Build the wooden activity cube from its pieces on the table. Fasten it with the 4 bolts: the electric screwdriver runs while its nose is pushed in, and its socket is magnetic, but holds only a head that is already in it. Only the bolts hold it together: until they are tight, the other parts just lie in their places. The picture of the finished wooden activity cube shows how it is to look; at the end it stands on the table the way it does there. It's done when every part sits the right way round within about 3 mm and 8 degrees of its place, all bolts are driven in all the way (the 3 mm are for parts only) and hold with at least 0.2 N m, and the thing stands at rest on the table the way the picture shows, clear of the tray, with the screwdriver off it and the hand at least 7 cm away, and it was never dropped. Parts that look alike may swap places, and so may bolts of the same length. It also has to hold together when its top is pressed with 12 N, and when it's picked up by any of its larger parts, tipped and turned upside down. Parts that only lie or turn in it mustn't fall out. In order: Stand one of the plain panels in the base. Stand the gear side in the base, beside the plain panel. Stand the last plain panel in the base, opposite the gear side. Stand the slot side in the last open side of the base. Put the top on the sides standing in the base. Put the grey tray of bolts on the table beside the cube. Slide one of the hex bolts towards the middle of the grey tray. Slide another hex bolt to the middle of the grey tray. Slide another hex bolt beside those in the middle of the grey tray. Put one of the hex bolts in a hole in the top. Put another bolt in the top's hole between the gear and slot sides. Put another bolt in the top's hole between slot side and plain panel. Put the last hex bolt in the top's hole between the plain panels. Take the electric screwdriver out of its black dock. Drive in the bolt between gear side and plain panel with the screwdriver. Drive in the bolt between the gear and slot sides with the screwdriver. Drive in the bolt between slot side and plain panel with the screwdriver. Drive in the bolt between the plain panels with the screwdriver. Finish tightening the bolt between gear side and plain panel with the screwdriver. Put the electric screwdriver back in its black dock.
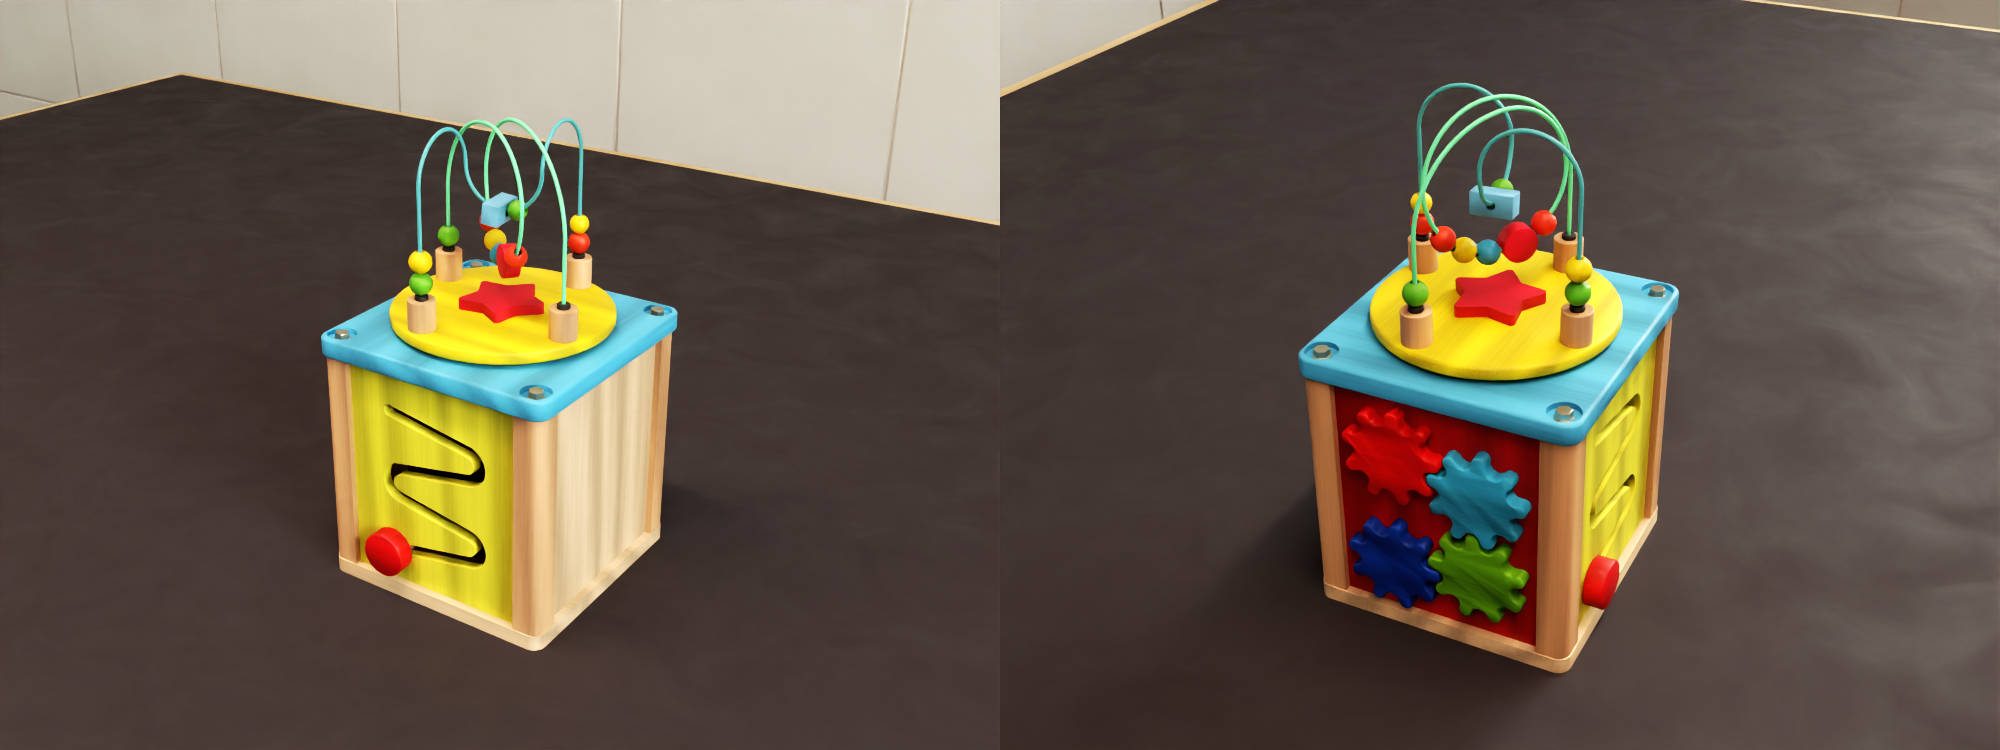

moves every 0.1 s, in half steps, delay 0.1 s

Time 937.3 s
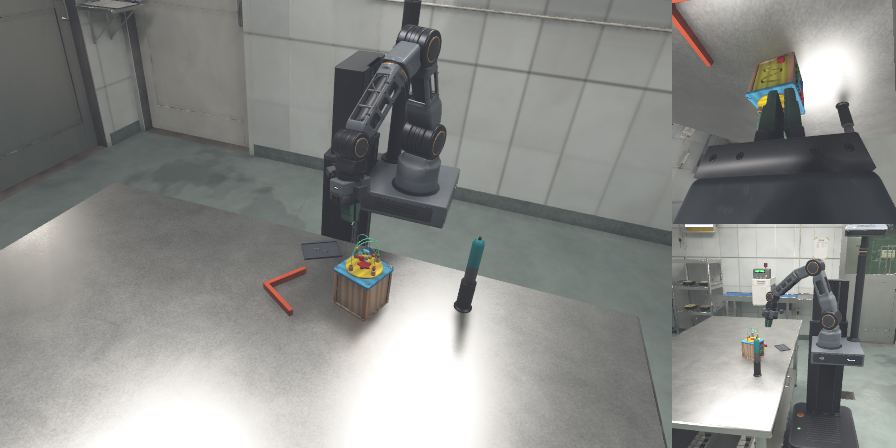C533 R519671520511596475579507561006e557574586

R526520472477512470500
R523532475477510473500
R514544486483506483500
R507554496492504491500
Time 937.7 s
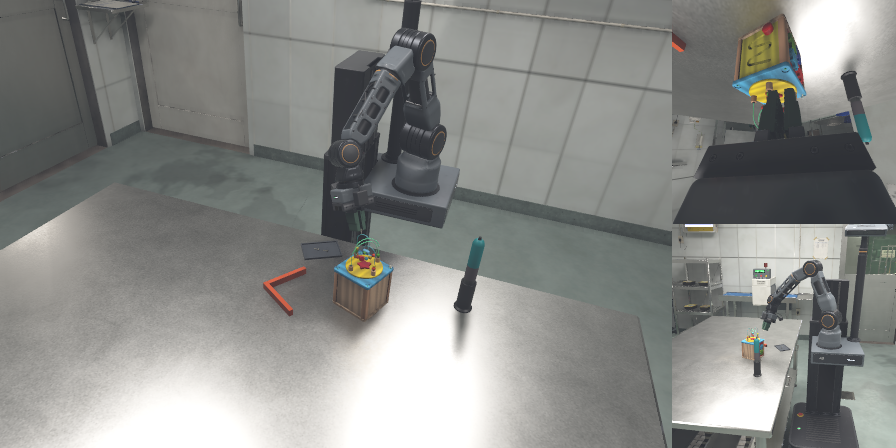C533 R523677516523590462583502556006e552576583

R503552500
R499542501
R499524501
hold
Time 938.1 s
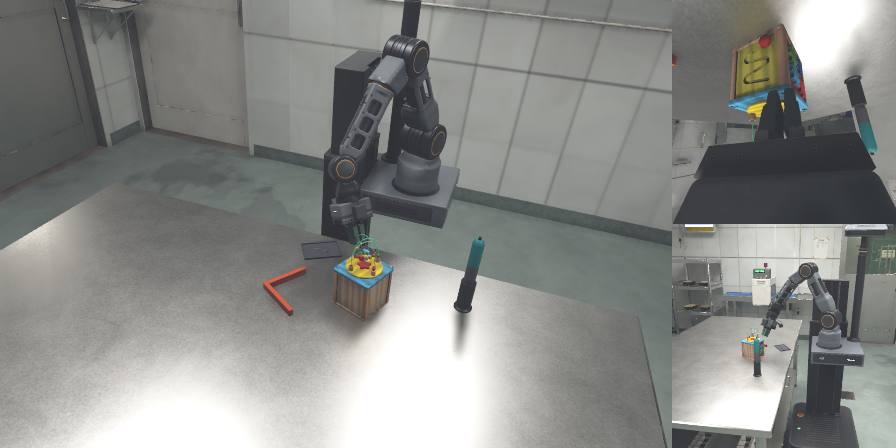C533 R523686516524589461583502555006e548579578

hold
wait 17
R501502499
R503510497
R504516496
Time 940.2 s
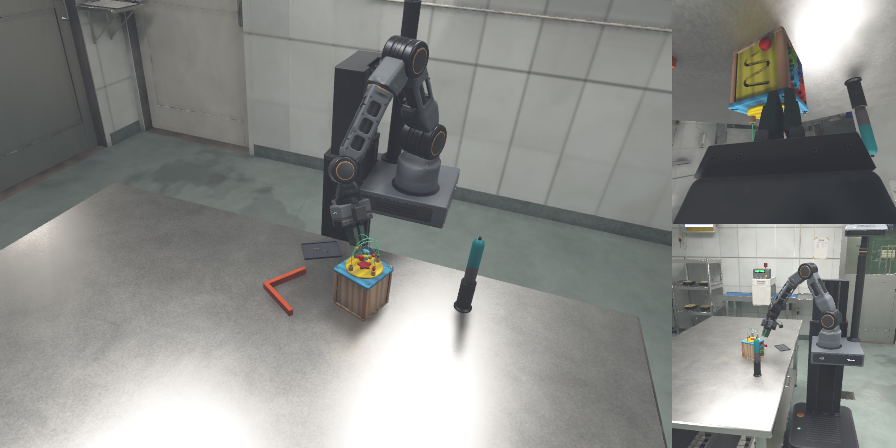C533 R523687516524589461583502555006e548579578

R503516497
R503512500
R501506501
hold
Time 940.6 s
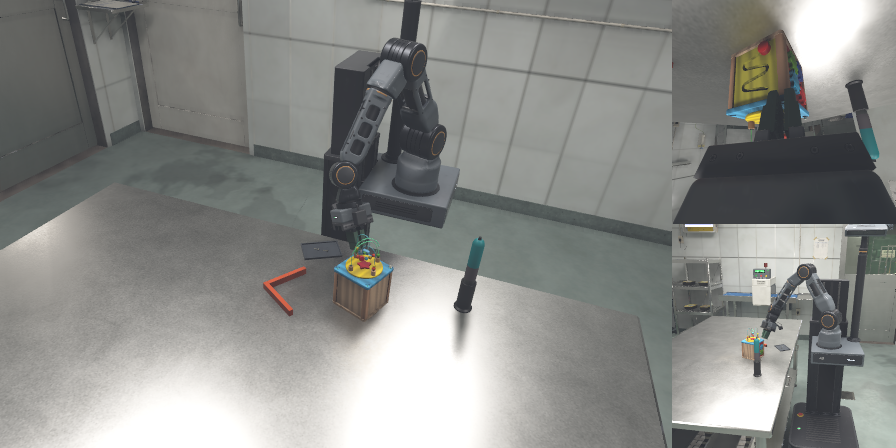C533 R524689515524589460583502555006e547580577

hold
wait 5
R501500501
R501498501
hold
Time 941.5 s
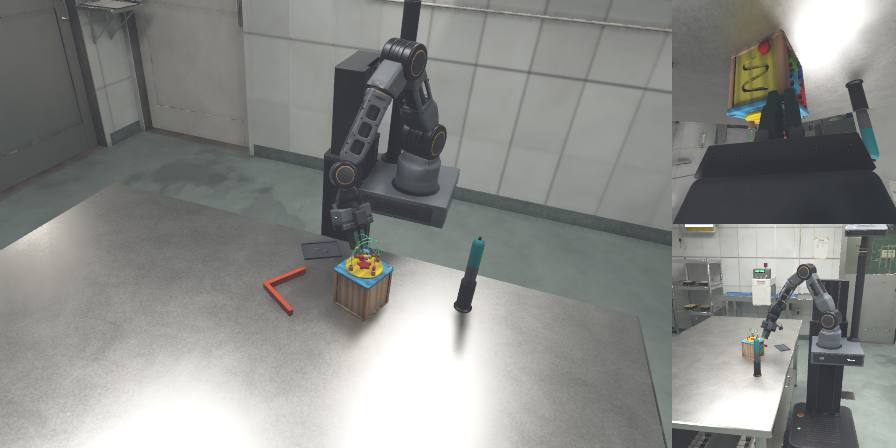C533 R524689515524589461583502555006e548580577

hold
R500502500
R500504500
hold
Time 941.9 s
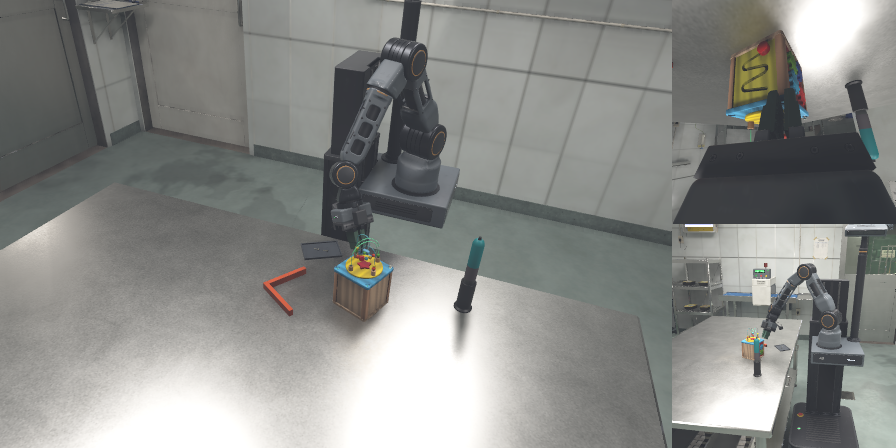C533 R524689515524589461583502555006e548580577

hold
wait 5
R501500501
R501498501
R500498500
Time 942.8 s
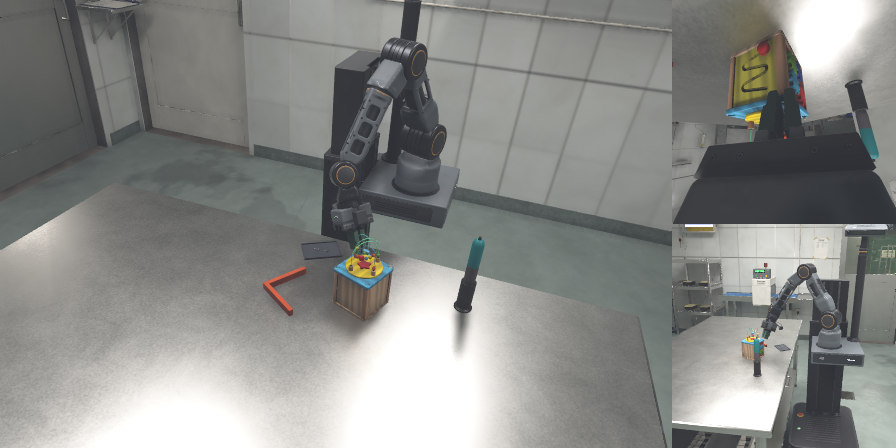C533 R524689516524589461583502555006e548580577

hold
R497504500
R499506501
hold
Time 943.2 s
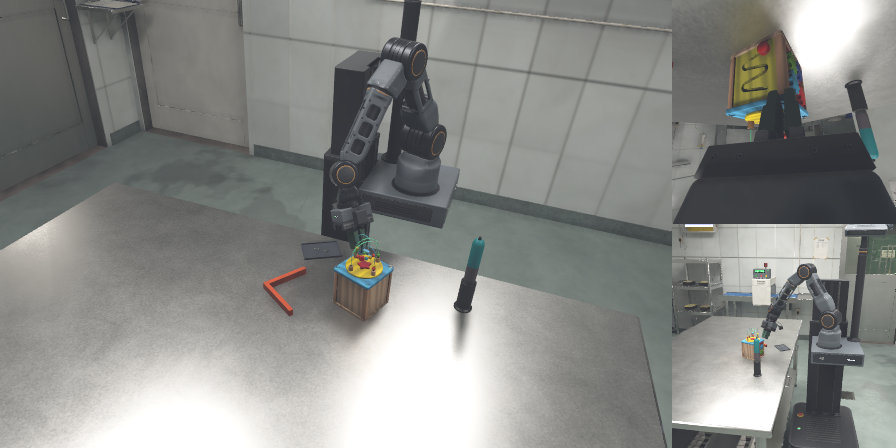C533 R524689516524589461583502555006e547580577

hold
hold
hold
hold
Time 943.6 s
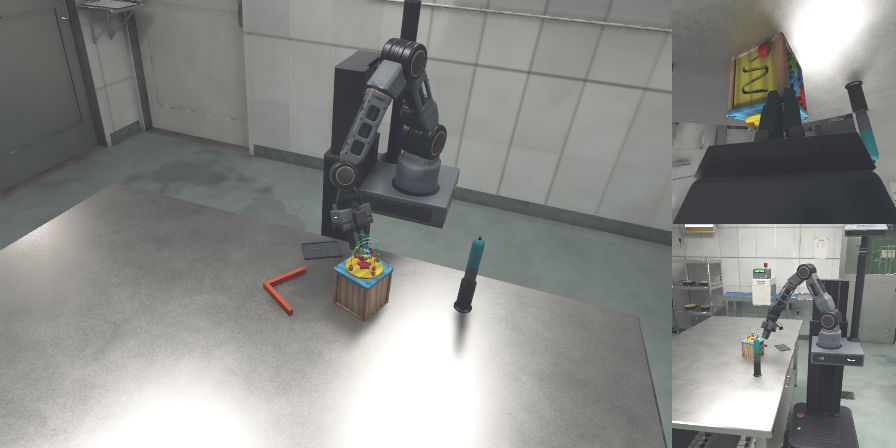C533 R524689516524589461583502555006e547580577

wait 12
R500502500
R500504497
R500506497
hold
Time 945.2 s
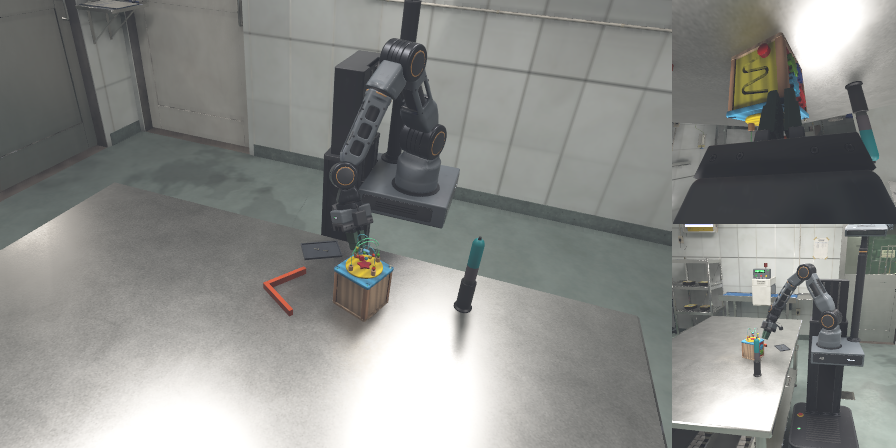C533 R524690515524589461583502555006e547581576

hold
hold
hold
R500500500500500500514
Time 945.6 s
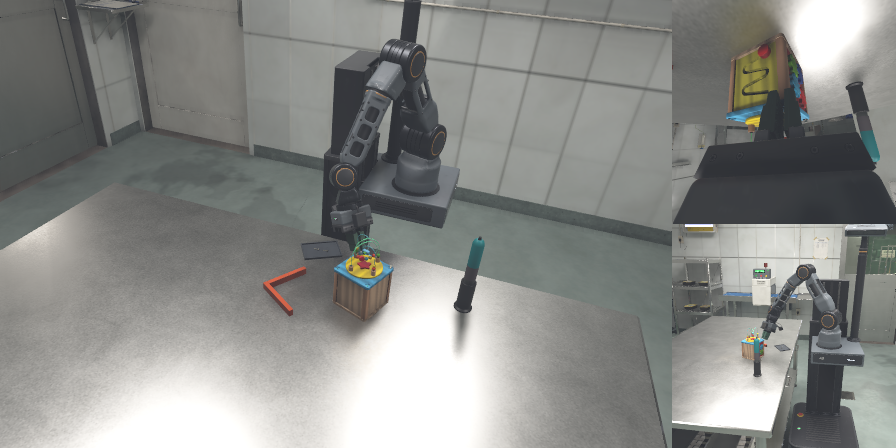C533 R524690515524589461583502555006e547581576

R500500500500500500509
hold
hold
hold
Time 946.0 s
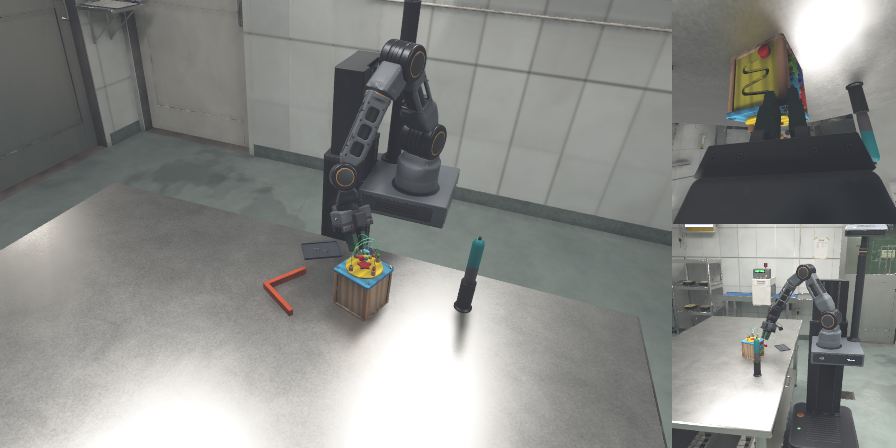C533 R524690515524589461583502555018e547581576

hold
hold
hold
hold
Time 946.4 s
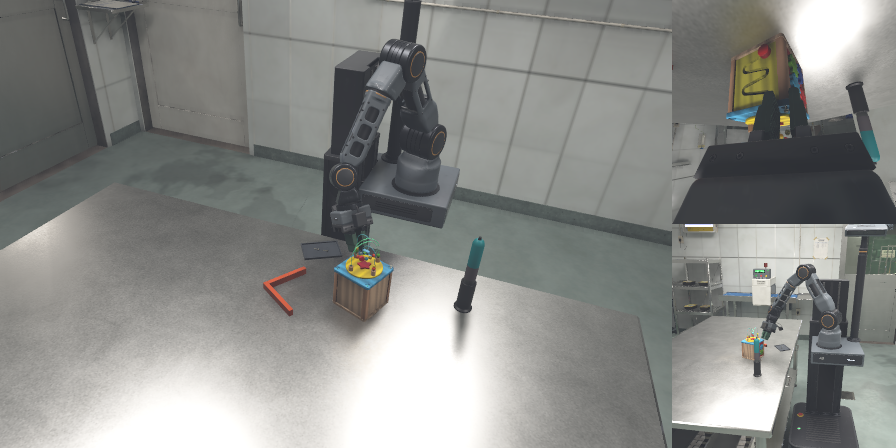C533 R524690515524589461583502555015e547581576

hold
hold
hold
hold
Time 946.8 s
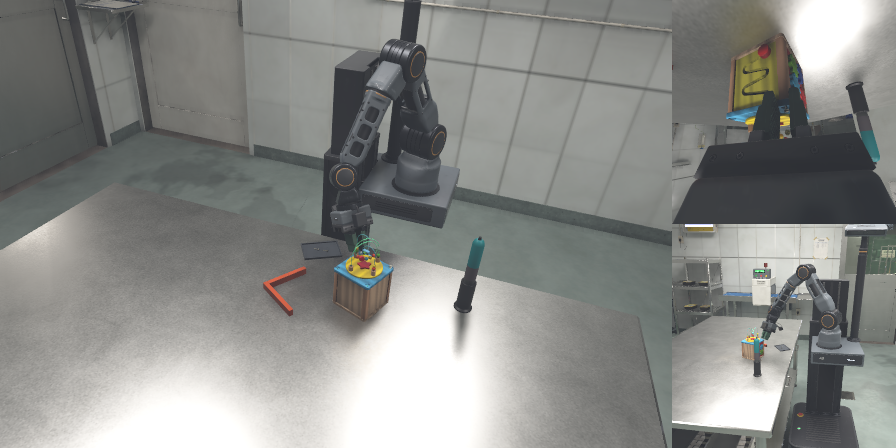C533 R524690515524589461583502555015e547581576

hold
hold
hold
hold
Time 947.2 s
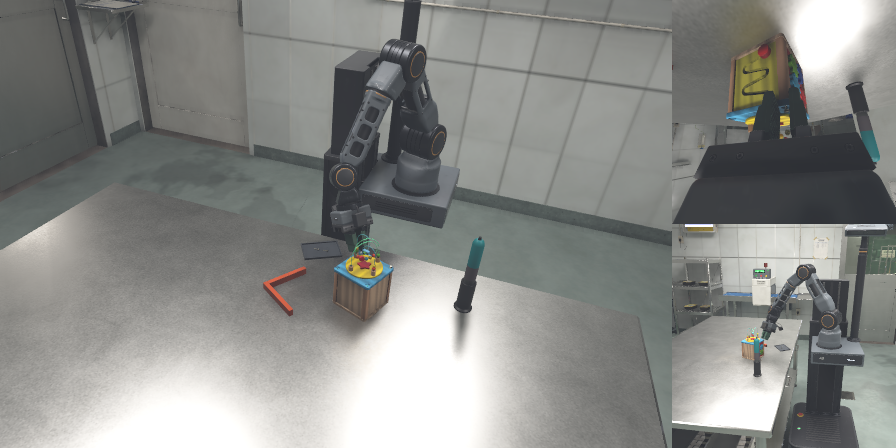C533 R524690515524589461583502555015e547581576

hold
hold
hold
hold
